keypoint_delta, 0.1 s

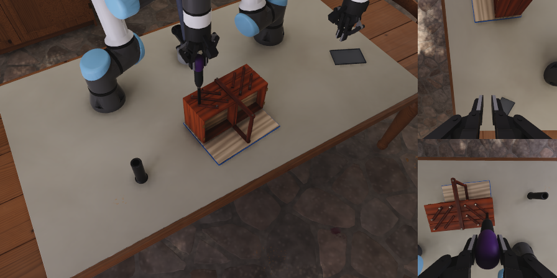R -31 734 774, -1 100 0, -87 0 -50, 34. L 480 796 980, 0 100 1, -49 0 87, 14. Camera 1119, 0 83 55, 100 0 0

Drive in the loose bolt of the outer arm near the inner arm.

R500504500491500496508500506 L500500500
